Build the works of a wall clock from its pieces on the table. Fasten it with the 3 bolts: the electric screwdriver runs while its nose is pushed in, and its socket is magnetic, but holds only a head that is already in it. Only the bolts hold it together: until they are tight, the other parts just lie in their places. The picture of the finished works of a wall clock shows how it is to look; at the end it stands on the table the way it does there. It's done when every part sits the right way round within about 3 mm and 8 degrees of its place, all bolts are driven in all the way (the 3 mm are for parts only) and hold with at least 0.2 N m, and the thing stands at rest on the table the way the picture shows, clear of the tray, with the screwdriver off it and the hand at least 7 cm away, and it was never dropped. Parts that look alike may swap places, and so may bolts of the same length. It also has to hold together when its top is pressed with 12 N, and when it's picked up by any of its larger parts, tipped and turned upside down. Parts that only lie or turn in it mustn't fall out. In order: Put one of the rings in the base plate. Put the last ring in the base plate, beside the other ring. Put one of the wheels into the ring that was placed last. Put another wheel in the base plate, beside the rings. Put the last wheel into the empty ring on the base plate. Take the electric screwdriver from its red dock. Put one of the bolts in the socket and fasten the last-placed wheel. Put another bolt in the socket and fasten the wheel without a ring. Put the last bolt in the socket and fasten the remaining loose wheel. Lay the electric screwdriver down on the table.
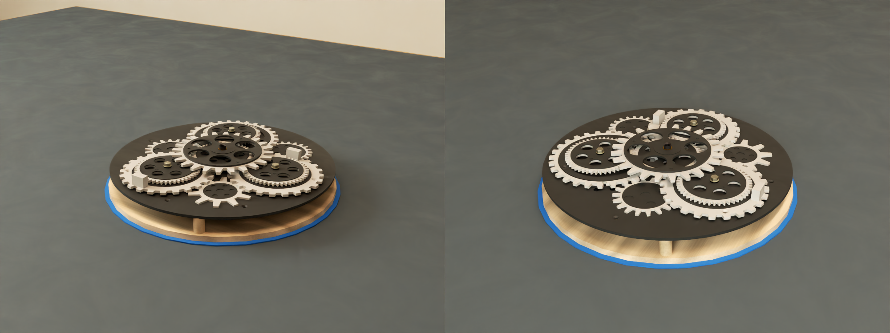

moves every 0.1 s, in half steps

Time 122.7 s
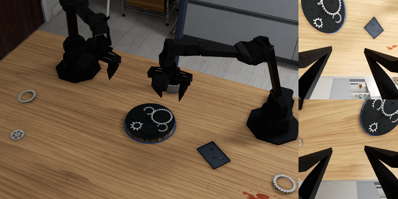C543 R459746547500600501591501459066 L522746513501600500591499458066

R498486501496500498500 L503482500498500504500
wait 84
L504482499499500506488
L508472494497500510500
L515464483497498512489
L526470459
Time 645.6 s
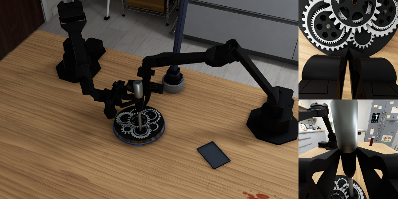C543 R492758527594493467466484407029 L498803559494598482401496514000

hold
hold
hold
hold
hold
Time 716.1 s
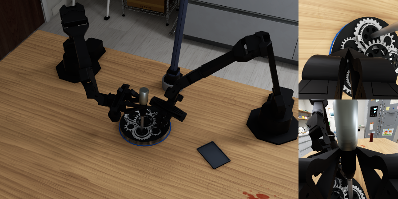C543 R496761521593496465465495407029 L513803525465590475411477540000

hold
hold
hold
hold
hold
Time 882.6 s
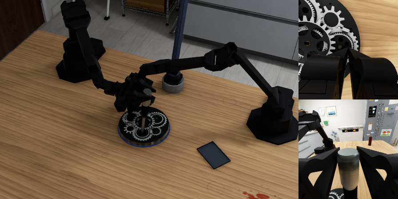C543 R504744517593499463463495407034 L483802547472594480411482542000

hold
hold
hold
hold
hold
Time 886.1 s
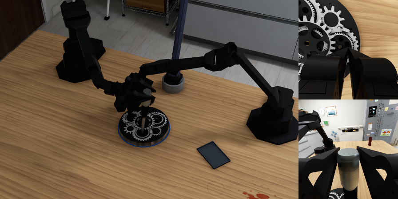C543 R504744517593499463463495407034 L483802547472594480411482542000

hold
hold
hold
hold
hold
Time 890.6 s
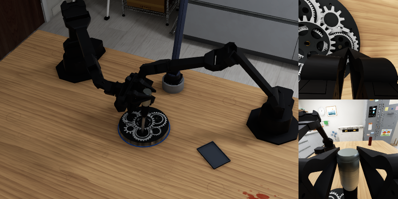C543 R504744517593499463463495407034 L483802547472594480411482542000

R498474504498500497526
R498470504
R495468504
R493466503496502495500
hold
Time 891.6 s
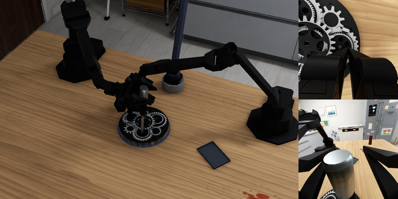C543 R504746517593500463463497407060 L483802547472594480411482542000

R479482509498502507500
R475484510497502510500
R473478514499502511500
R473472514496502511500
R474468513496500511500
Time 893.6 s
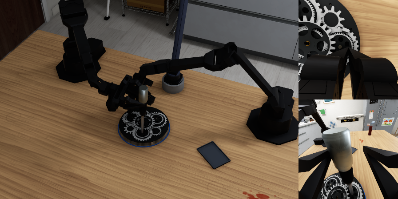C543 R498752519592515464464497407060 L483802547472594480411482542000

hold
hold
hold
hold
hold
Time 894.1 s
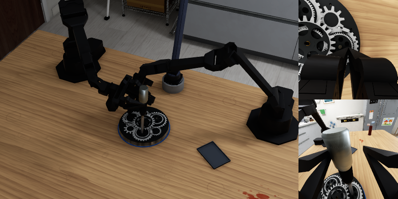C543 R498752519592515464464497407060 L483802547472594480411482542000

hold
hold
hold
hold
hold
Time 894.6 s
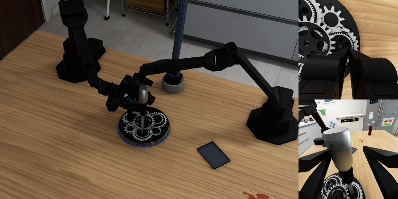C543 R498752519592515464464497407060 L483802547472594480411482542000

hold
hold
hold
hold
hold
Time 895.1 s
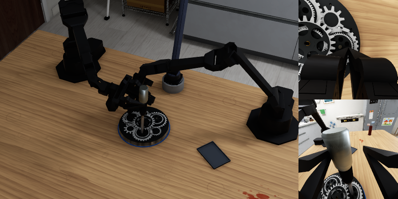C543 R498752519592515464464497407060 L483802547472594480411482542000

hold
hold
hold
hold
hold
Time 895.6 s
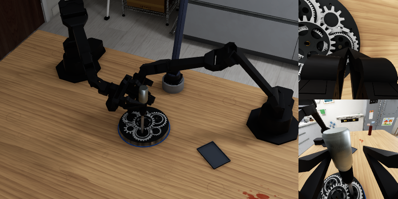C543 R498752519592515464464497407060 L483802547472594480411482542000

hold
hold
hold
hold
hold
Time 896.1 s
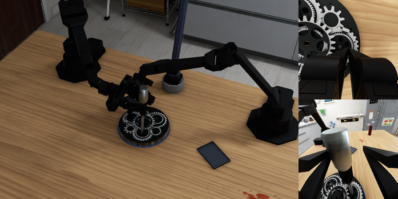C543 R498752519592515464464497407060 L483802547472594480411482542000

hold
hold
hold
hold
hold
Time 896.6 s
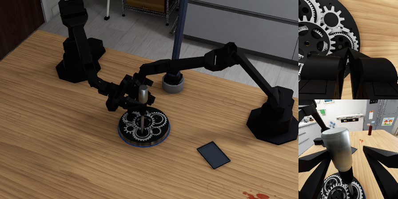C543 R498752519592515464464497407060 L483802547472594480411482542000

hold
hold
hold
hold
hold
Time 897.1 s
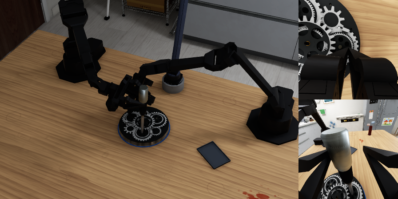C543 R498752519592515464464497407060 L483802547472594480411482542000

R495454507492502496506
R495454509 L537596498
R494452512488500494500 L536596500
R492448516485500494500 L534592498
R491446520479498493500 L533590499503496478500
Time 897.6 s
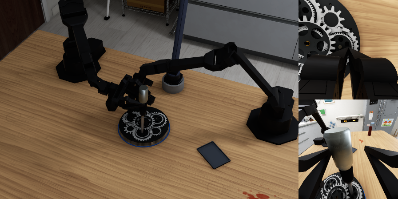C543 R498752520592514463464495407066 L483802547472594480411482542000

R490444523479498493500 L531588501501496479500
R490446526478498492500 L528586500502496480500
R490448523 L527584499
R491450517485500494500 L526580500
L523578500502498483500
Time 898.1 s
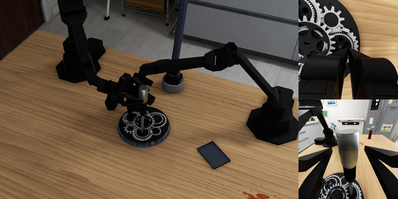C543 R497751523593510464465489407066 L483802547472594480411482542000

L523576500
L522574498
hold
R496454508 L520574499
hold
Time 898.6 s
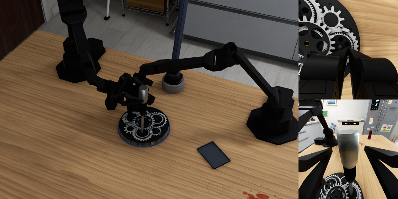C543 R497751523593510464465489407066 L483802547472594480411482542000

hold
hold
hold
hold
hold
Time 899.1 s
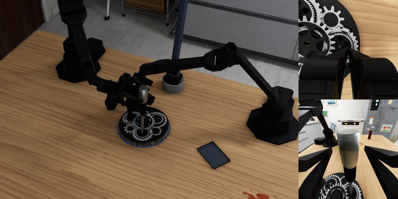C543 R497751523593510464465489407066 L483802547472594480411482542000

hold
hold
hold
hold
hold
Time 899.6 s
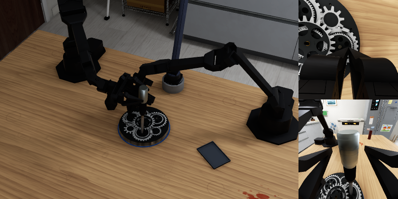C543 R497751523593510464465489407066 L483802547472594480411482542000

hold
hold
hold
hold
hold
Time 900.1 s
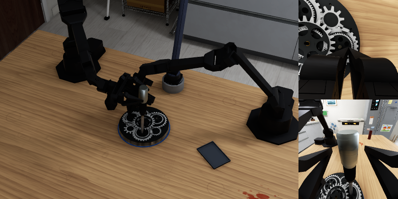C543 R497751523593510464465489407066 L483802547472594480411482542000

hold
hold
hold
hold
hold
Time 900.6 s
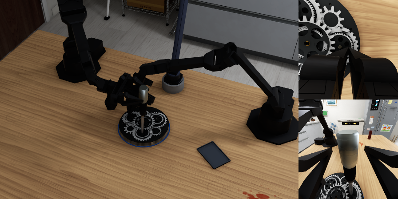C543 R497751523593510464465489407066 L483802547472594480411482542000

hold
hold
hold
L522574498
hold
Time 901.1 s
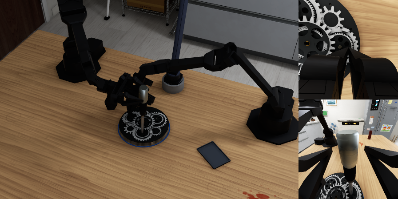C543 R497750523593510464465489407066 L483802547472594480411482542000

hold
hold
hold
hold
hold
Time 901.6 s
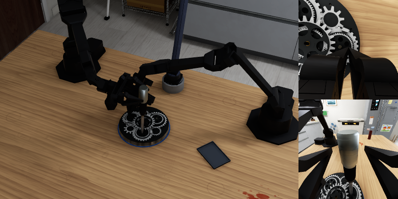C543 R497750523593510464465489407066 L483802547472594480411482542000

hold
hold
hold
hold
hold
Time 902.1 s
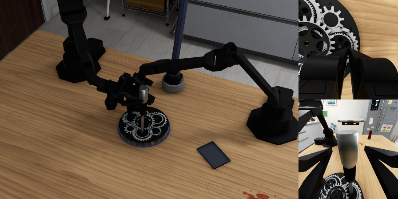C543 R497750523593510464465489407066 L483802547472594480411482542000

hold
hold
hold
hold
hold
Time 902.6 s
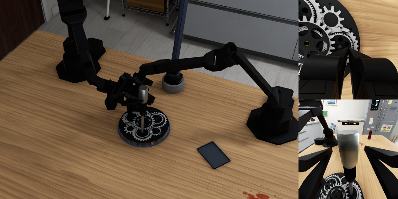C543 R497750523593510464465489407066 L483802547472594480411482542000

hold
hold
hold
hold
hold
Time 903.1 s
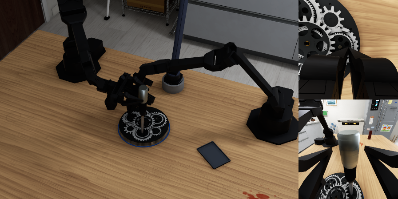C543 R497750523593510464465489407066 L483802547472594480411482542000

hold
hold
hold
hold
hold
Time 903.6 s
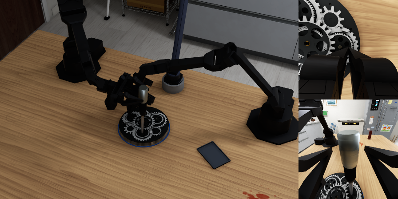C543 R497750523593510464465489407066 L483802547472594480411482542000

hold
hold
hold
hold
hold
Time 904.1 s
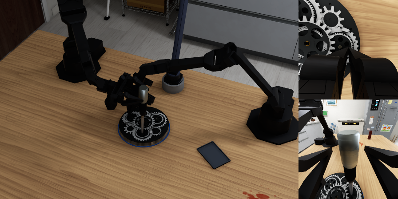C543 R497750523593510464465489407066 L483802547472594480411482542000

hold
hold
hold
hold
hold
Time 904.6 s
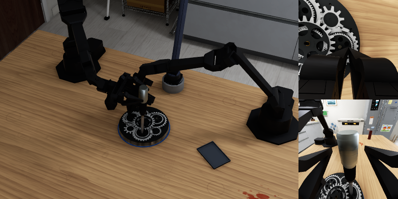C543 R497750523593510464465489407066 L483802547472594480411482542000

hold
hold
hold
hold
hold
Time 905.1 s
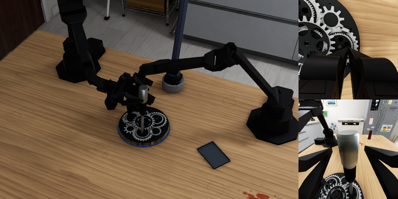C543 R497750523593510464465489407066 L483802547472594480411482542000

hold
hold
hold
hold
hold
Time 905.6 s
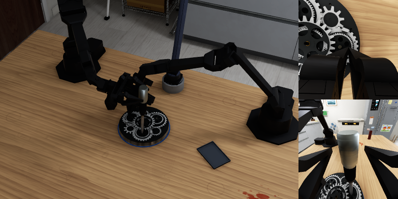C543 R497750523593510464465489407066 L483802547472594480411482542000

hold
hold
hold
hold
hold
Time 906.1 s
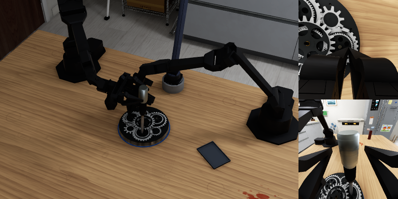C543 R497750523593510464465489407066 L483802547472594480411482542000

hold
hold
hold
hold
hold
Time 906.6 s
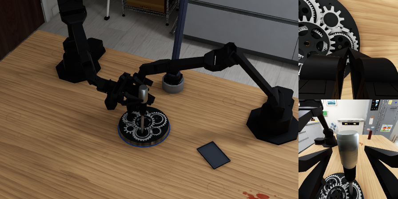C543 R497750523593510464465489407066 L483802547472594480411482542000

hold
hold
hold
hold
hold
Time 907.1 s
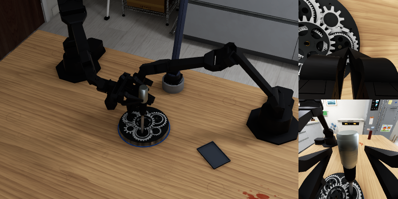C543 R497750523593510464465489407066 L483802547472594480411482542000

hold
hold
hold
hold
hold
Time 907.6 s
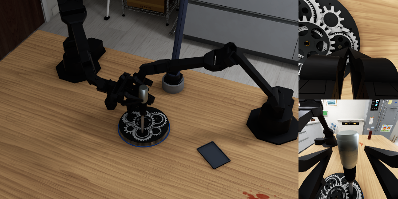C543 R497750523593510464465489407066 L483802547472594480411482542000

hold
hold
hold
hold
hold
